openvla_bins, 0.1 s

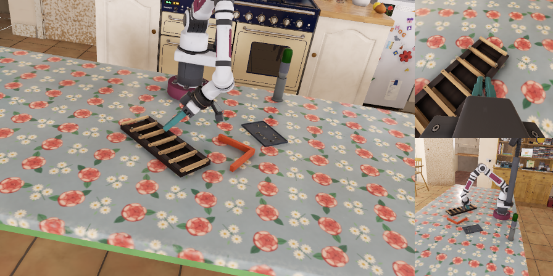R -126 -38 1219, -71 54 46, 21 -46 86, 6. Camera 644, 12 -85 -51

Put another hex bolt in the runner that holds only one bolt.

128 128 128 128 128 128 39
